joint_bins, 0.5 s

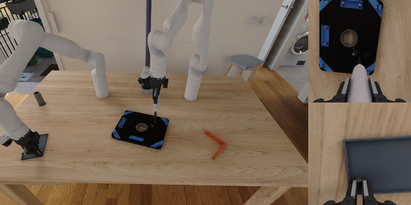R joints -26 53 -3 78 -3 53 -53, 578 -534 29, -2 10 -99, -98 -20 0, 8. L joints 41 19 -1 101 0 60 58, 363 59 221, 0 0 -100, -99 16 0, 30. Camera 1072 28 783, -77 2 -64, 0 100 4

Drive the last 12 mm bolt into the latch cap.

128 128 128 128 128 128 128 0 128 129 128 130 128 125 128 1
